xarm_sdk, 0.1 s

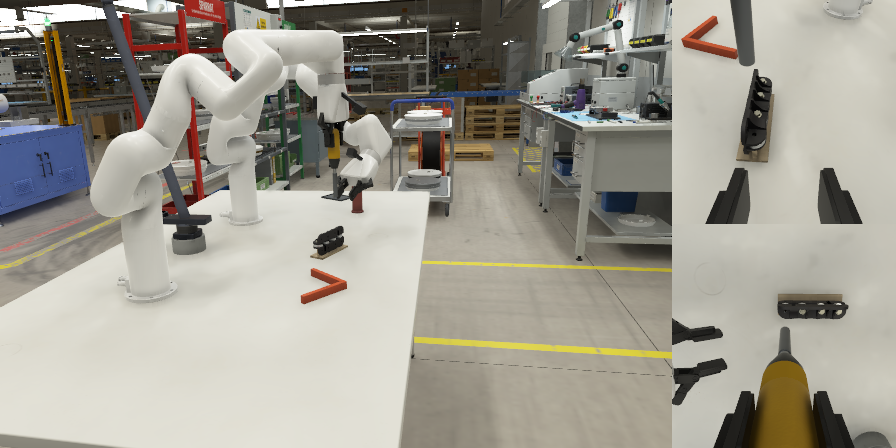R 453 68 331, 1 0 -100, -39 -92 -1, 35. L 465 187 146, -33 -81 -48, -93 36 5, 42. Camera 764 -1432 507, -20 94 -27, 98 19 -4
right.set_servo_cartesian([453.5, 67.5, 330.9, -179.6, -0.2, -22.8])
right.set_gripper_position(334)
left.set_servo_cartesian([465.0, 186.9, 145.8, 174.0, -60.8, -105.6])
left.set_gripper_position(404)

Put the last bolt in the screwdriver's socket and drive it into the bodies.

right.set_servo_cartesian([453.1, 67.1, 331.9, -179.6, -0.2, -22.8])
right.set_gripper_position(4)
left.set_servo_cartesian([450.4, 239.4, 148.8, 170.0, -54.8, -100.8])
left.set_gripper_position(132)
